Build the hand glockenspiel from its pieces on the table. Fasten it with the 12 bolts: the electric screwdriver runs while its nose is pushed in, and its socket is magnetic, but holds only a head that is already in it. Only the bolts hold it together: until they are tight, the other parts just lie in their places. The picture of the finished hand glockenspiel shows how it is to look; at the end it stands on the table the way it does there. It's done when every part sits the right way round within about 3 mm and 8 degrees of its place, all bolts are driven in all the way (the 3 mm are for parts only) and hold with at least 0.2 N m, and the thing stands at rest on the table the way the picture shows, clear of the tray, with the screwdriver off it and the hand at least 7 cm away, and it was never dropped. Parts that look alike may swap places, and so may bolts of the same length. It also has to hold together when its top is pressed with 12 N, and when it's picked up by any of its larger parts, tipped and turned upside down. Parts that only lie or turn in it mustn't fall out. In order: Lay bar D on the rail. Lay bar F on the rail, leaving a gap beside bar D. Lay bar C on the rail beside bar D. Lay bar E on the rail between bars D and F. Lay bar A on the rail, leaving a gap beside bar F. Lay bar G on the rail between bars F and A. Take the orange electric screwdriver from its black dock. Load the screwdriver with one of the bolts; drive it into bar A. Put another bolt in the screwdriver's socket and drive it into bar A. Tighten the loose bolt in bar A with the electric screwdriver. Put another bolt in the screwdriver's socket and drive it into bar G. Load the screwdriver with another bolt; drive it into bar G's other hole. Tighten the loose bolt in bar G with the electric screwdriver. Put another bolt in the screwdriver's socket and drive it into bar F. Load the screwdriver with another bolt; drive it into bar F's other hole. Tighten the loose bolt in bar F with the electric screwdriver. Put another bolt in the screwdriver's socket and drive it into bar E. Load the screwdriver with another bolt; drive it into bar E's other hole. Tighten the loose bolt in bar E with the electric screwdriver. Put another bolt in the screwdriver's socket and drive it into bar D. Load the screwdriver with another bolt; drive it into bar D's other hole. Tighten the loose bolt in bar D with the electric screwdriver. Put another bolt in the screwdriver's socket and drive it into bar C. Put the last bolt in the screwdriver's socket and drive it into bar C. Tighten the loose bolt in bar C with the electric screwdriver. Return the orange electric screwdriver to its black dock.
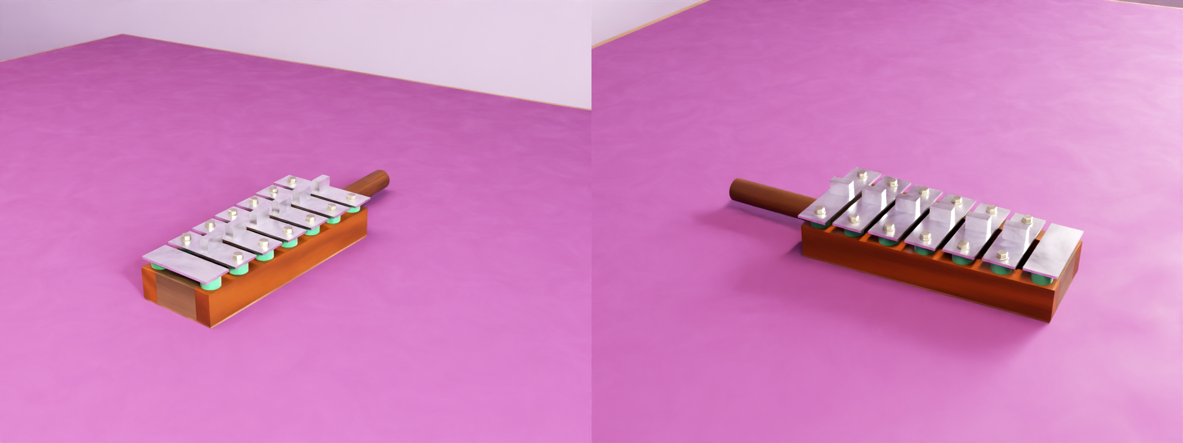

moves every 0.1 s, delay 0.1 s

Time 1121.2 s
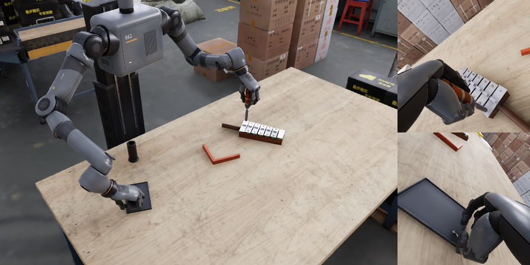C536 R437744460503600502596497527003t517533607i525560609m506544575r487541567e361671516 L558710594498600502425497566021t517474623i525437625m506435625r486457556e492689680

L499499499
L499499499
hold
L500500501m500517492
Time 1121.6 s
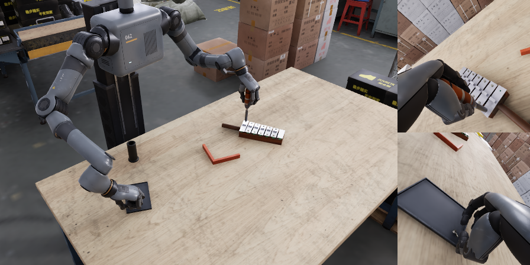C536 R437744460503600502596497527003t517533607i525560609m506544575r487541567e361671516 L557710594498600503424497565021t517474623i525437625m506435625r486457556e492689680

L500500501
L500501500
hold
L499500500
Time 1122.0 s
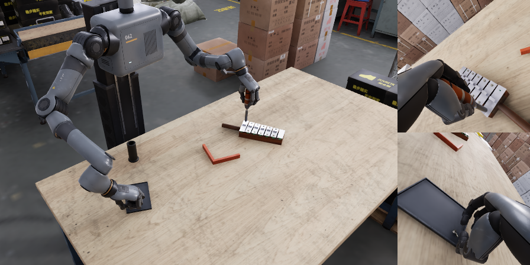C536 R437744460503600502596497527003t517533607i525560609m506544575r487541567e361671516 L557711594498600502425497566021t517474623i525437625m506436625r486457556e492689680

hold
hold
L500500499
L501500499
L501500500
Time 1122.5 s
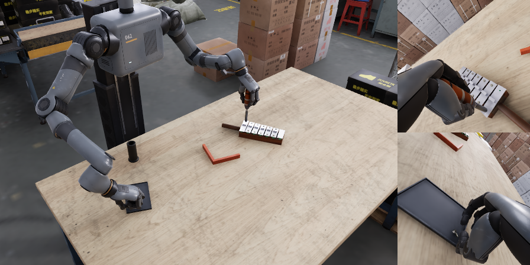C536 R437744460503600502596497527003t517533607i525560609m506544575r487541567e361671516 L557711593498600503424497565021t517474623i525437625m506436625r486457556e492689680

L500499502i499515495
Li499515495
L499500501
Li499516495
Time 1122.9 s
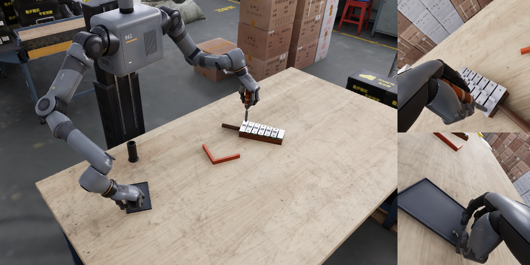C536 R437744460503600502596497527003t517533607i525560609m506544575r487541567e361671516 L557711594498600502425497566021t517474623i525437625m506436625r486457556e492689680

L499500500i499516495
L499500499
L500500499i499516494
Lt504466486i499516494
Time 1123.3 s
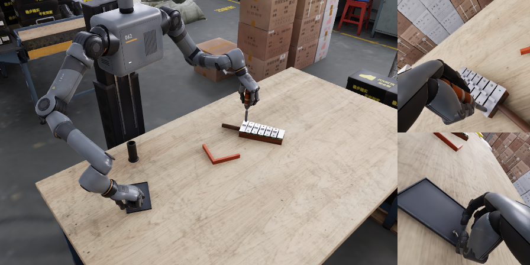C536 R437744460503600502596497527003t517533607i525560609m506544575r487541567e361671516 L557711593498600502424497565021t517474623i525437625m506436625r486457556e492689680

L500499501i499515494
Li499515495
Li499515495
Li499515495
Li499516495
Li499516495
Li499516495
Li499516494
Li499516494e493507492
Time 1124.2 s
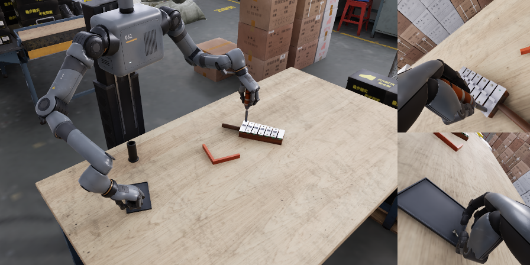C536 R437744460503600502596497527003t517533607i525560609m506544575r487541567e361671516 L557711594498600502425497566021t517474623i525437625m506436625r486457556e492689680

Li499516494
Li499515495
Li499515495
Li499515495
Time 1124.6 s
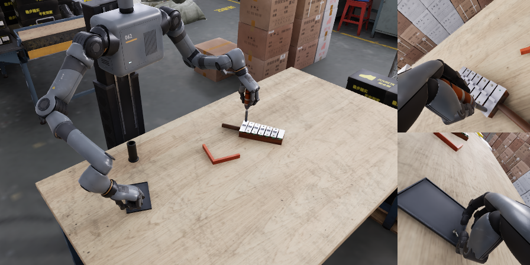C536 R437744460503600502596497527003t517533607i525560609m506544575r487541567e361671516 L557711594498600502425497566021t517474623i525437625m506436625r486457556e490691678

Li499515495
Li499515495
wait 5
Lt503466487
hold
hold
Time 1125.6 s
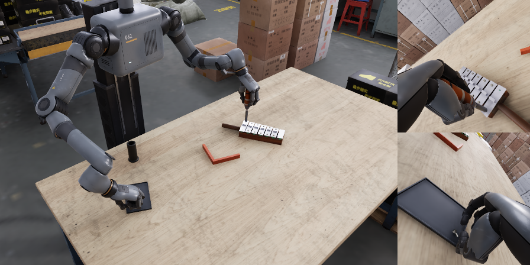C536 R437744460503600502596497527003t517533607i525560609m506544575r487541567e361671516 L557711594498600502425497566021t516474623i525437625m506435625r486457556e490691678

hold
hold
Lt505466486
hold
hold
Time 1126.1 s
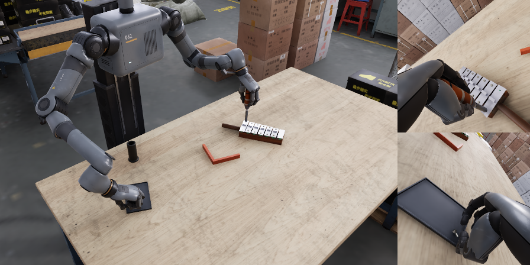C536 R437744460503600502596497527003t517533607i525560609m506544575r487541567e361671516 L557711594498600502425497566021t516474623i525437625m506435625r486457556e490691678

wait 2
L500501500
L500502500
L500503501
L500505501
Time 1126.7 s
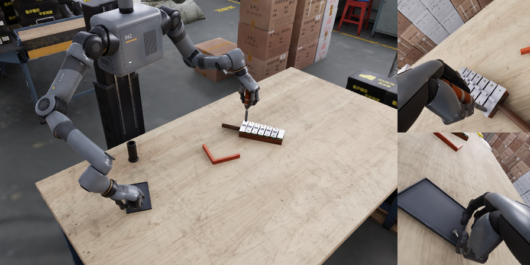C536 R436744460503600502596497527003t517533607i525560609m506544575r487541567e361671516 L557711594498600502425497566021t516474623i525437625m506435625r486457556e490691678

L500506501i499515495
L500506500i499515495
Li499515495
Li499515495
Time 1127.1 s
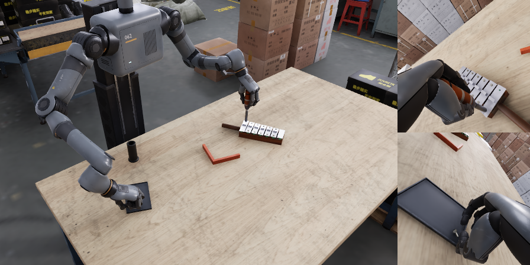C536 R436744460503600502596497527003t517533607i525560609m506544575r487541567e361671516 L557711594499600502424498566021t516474623i525437625m506436625r486457556e490691678

L500505501i499515495
Li499515495
L500505502i499515495
Li499515495
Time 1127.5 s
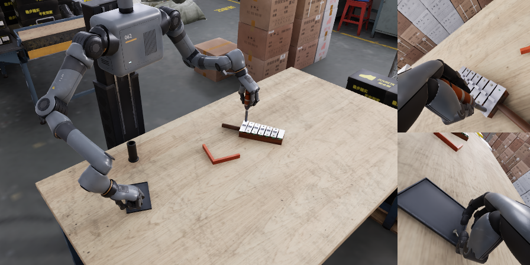C536 R436744460503600502596497527003t517533607i525560609m506544575r487541567e361671516 L557712594499600502424498566021t516474623i525437625m506436625r486457556e490691678

L500505501i499515495
L500505500i499515495
Li499515495
L500505500i499515495
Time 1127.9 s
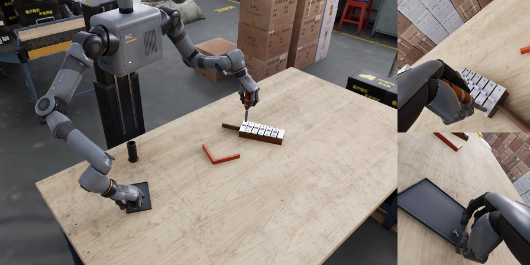C536 R436744460503600502596497527003t517533607i525560609m506544575r487541567e361671516 L557712594499600502424498565021t516474623i525437625m506436625r486457556e490691678

Li499515495
L500505501i499515495
Li499515495
Li499515495
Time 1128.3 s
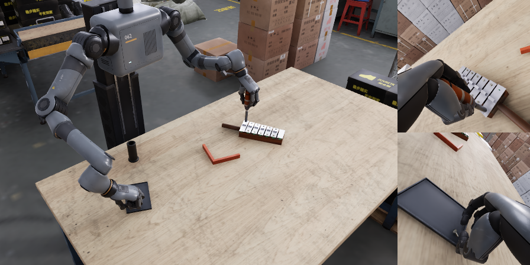C536 R436744460503600502596497527003t517533607i525560609m506544575r487541567e361671516 L557712594499600502424497565021t516474623i525437625m506436625r486457556e490691678

L500503501i499515495
L500502500i499515495
L500500500t505466487i499515495
L500499501i499515495
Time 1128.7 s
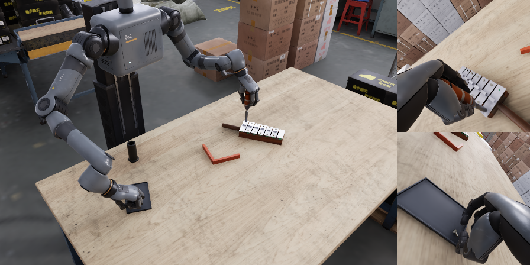C536 R436744460503600502596497527003t517533607i525560609m506544575r487541567e361671516 L557712593498600502424497565021t516474623i525437625m506436625r486457556e490691678

L500499501i499515495
hold
Li499515494
hold
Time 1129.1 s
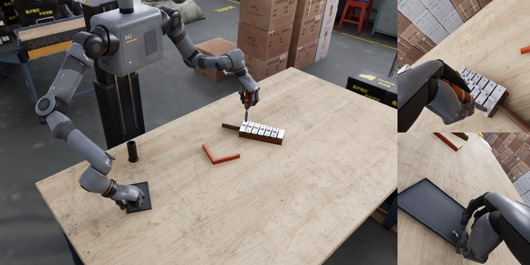C536 R437744460503600502596497527003t517533607i525560609m506544575r487541567e361671516 L557711594498600502425497566021t517474623i525437625m506436625r486457556e490691678

hold
Li499515495
Li499515495
Li499515495
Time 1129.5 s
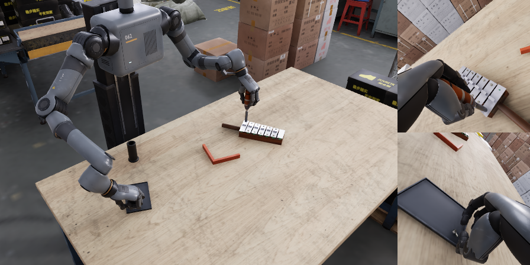C536 R437744460503600502596497527003t517533607i525560609m506544575r487541567e361671516 L557711594498600502424497566021t517474623i525437625m506436625r486457556e490691678

hold
Li499516495
Li499516495
Li499516495
Li499515495
Li499515494
hold
Li499515495
Li499515495
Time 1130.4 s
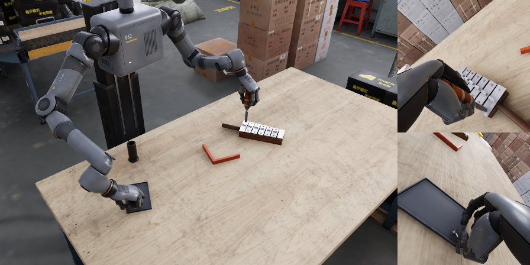C536 R437744460503600502596497527003t517533607i525560609m506544575r487541567e361671516 L557711594498600502424497566021t517474623i525437625m506436625r486457556e490691678

Li499515495
Li499516495
Li499516495
Li499516495
Li499515494
Li499515494
hold
Li499515495
Li499515495
Li499515495
Li499515495
Li499515495
Li499515495
Li499515495
Li499515495
Li499515495
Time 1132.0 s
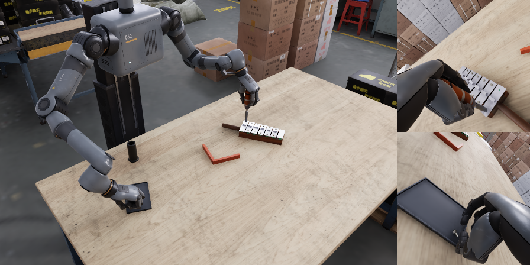C536 R437744460503600502596497527003t517533607i525560609m506544575r487541567e361671516 L557711594498600502424497566021t517474623i525437625m506436625r486457556e490691678

Li499515495
Li499515495
Li499515495
Li499515495
Li499515495
Li499515495
Li499515495
Li499515495
Li499515495
Lt504466487i499515495
Li499515495
Li499515495
Li499515495
Li499515495
Li499515495
Li499515495
Li499515495
Li499515495
Li499515495
Li500515495
Li500515495
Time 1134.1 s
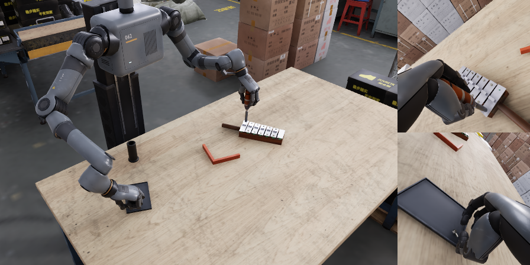C536 R437744460503600502596497527003t517533607i525560609m506544575r487541567e361671516 L557711594498600502424497566021t517474623i525437625m506436625r486457556e490691678

Li500515495
Li500515495
Li500515495
Li500515495
Li500515495
Li500515495
Li500515495
Li500515495
Li500515495
Lt503466487i500515495
Li500515495
Li500515495
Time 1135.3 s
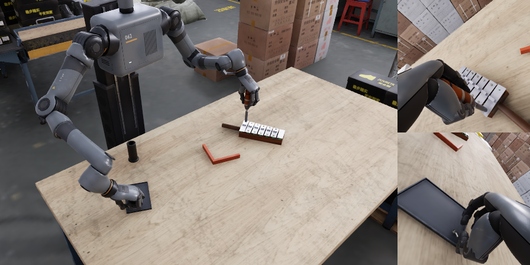C536 R437744460503600502596497527003t517533607i525560609m506544575r487541567e361671516 L557711594498600502425497566021t517474623i525437625m506435625r486457556e490691678

Li500515495
Li500515495
Li500515495
Li500515495
Lt505466486i500515495
Li500515495
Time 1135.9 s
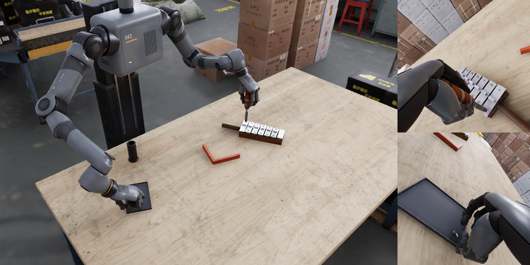C536 R437744460503600502596497527003t517533607i525560609m506544575r487541567e361671516 L557711594498600502425497566021t516474623i525437625m506435625r486457556e490691678

Li500515495
Li500515495
Li500515495
Li500515495
Li500515495
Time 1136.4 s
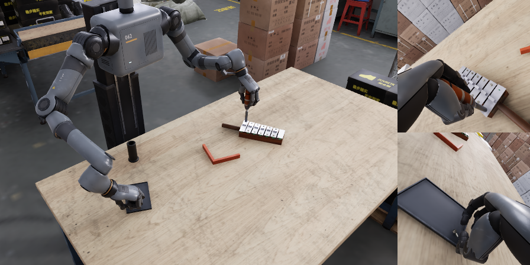C536 R437744460503600502596497527003t517533607i525560609m506544575r487541567e361671516 L557711594498600502425497566021t516474623i525437625m506435625r486457556e490691678

R499501501 Li500515495
R498502502500499500500 Li500515495
R497503502 Li500515495
R497503502500498500500 Li500515495
R498503502 Li500515495
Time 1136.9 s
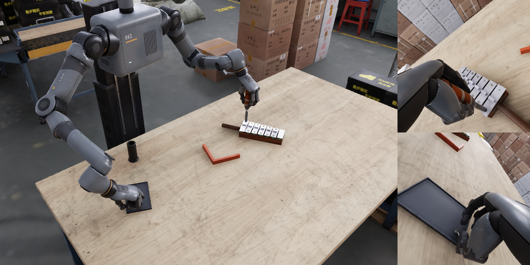C536 R436745461503600502596497528003t517533607i525560609m506544575r487541567e360671516 L557711594498600502425497566021t516474623i525437625m506435625r486457556e490691678

R500505501500499500500 Li500515495
R500507500 Li500515495
R500508500499499500500 Li500515495
R500506500 Li500515495
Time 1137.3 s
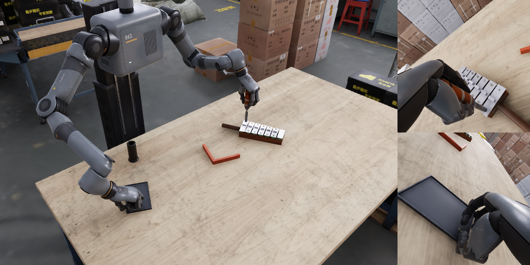C536 R435748461502600502595497530003t517533607i525560609m506544575r487541567e362672516 L557711594498600502424497566021t516474623i525437625m506435625r486457556e490691678

R500503500 Li500515495
Li500515495
R500501501 Li500515495
Li500515495
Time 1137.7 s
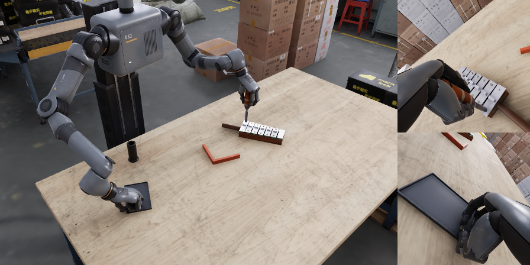C536 R435749461502600501595497530003t518533607i525560609m506544575r487541567e362672516 L557711594498600502425497566021t516474623i525437625m506435625r486457556e490691678

Rt500500502 Li500515495
R501500501 Li500515495
R502500502 Li500515495
R503501503 Li500515495
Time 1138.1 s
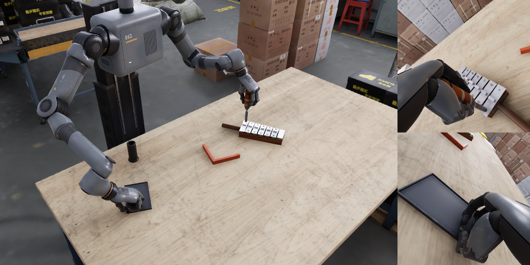C536 R436749462502600501595497530003t517533608i525560609m506544575r487541567e362673516 L557711594498600502425497566021t516474623i525437625m506435625r486457556e490691678

R503501503t500499500 Li500515495
R503500503 Li500515495
R504500503 Li500515495
R504500503 Lt505466486i500515495
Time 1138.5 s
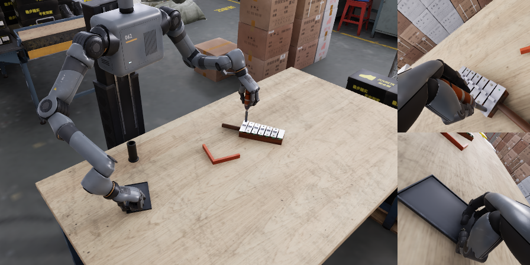C536 R437749463502600501595497530003t517532608i525560609m506544575r487541567e362673517 L557711594498600502424497565021t516474623i525437625m506435625r486457556e490691678

R504500503 Li500515495
R504501503 Li500515495
R504501503t500500499 Li500515495
R503501502 Li500515495
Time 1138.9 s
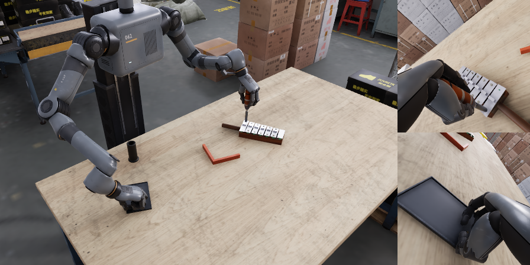C536 R439749464502600501595497530003t517532608i525560609m506544575r487541567e362673517 L557711594498600502424497565021t517474623i525437625m506435625r486457556e490691678

Li500515495
R500500500t500501500 Li500515495
Li500515495
Li500515495
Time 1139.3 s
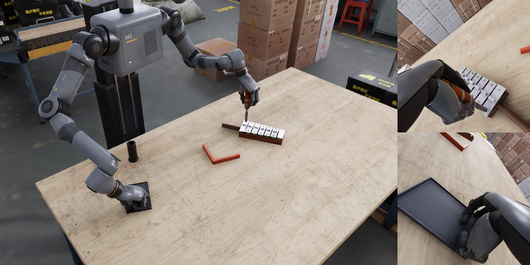C536 R440749465502600501595497530003t517533607i525560609m506544575r487541567e362674517 L557711594498600502424497566021t517474623i525437625m506435625r486457556e490691678

Re508517512 Li500515495
Li500515495
Li500515495
Rt500499500 Li500515495
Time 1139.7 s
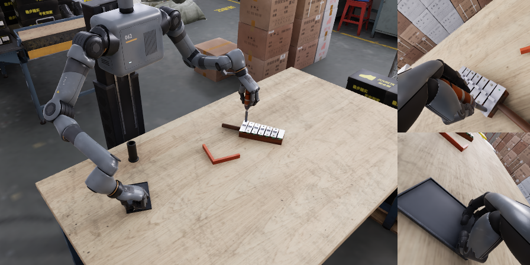C536 R440749465503600501595497530002t517533607i525560609m506544575r487541567e364678520 L557711594498600502424497566021t517474623i525437625m506435625r486457556e490691678

R500496500500501500500 Li500515495
R500491500500502500500 Li500515495
R499492500501506500500 Li500515495
R498495499501512500500 Li500515495
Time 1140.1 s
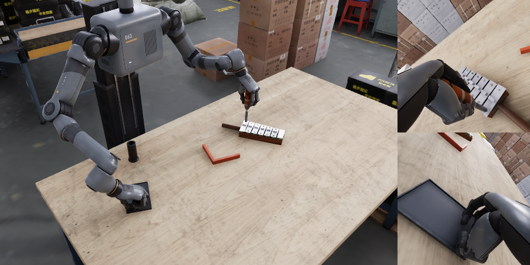C536 R440747464503600502596497528003t517532607i525560609m506544575r487541567e362677521 L557711594498600502424497565021t517474623i525437625m506435625r486457556e490691678

R497498499500519499500 Li500515495
R497498499500524498500 Li500515495
R497498498501527498500 Li500515495
R497498498501529498500 Li500515495
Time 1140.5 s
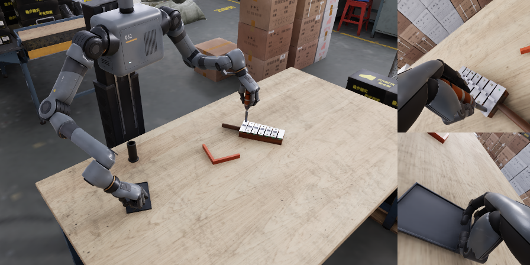C536 R438746464504600502600496497003t517532607i525560609m506544575r487541567e356679527 L557711594498600502425497566021t517474623i525437625m506435625r486457556e490691678

R497498498500531498500 Li500515495
R497498498499531498500 Li500515495
R497498498499531498500e506523536 Li500515495
R497499498499530498500 Li500515495
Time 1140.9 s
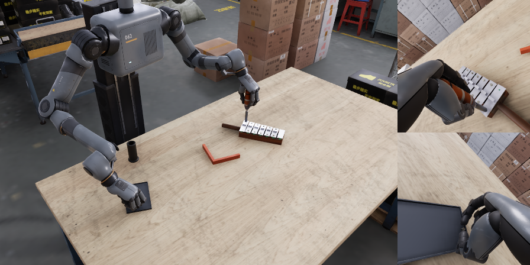C536 R437745463508600499588493453003t517532607i525560609m506544575r487541567e354686540 L557711594498600502425497566021t517474623i525437625m506435625r486457556e490691678

R497499499499527499500 Li500515495
R498499499499523499500 Li500515495
R499500499499518500500 Li500515495
R499500499499512500500 Li500515495
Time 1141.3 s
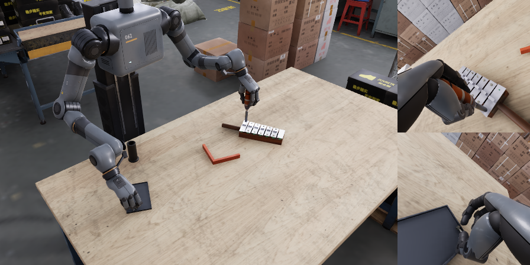C536 R436744462510599495563490423003t517532607i525560609m506544575r487541567e362694553 L557711594498600502425497566021t517474623i525437625m506435625r486457556e490690678

R499500500500506500500 Li500515495
Li500515495
Li500515495
Li500515495
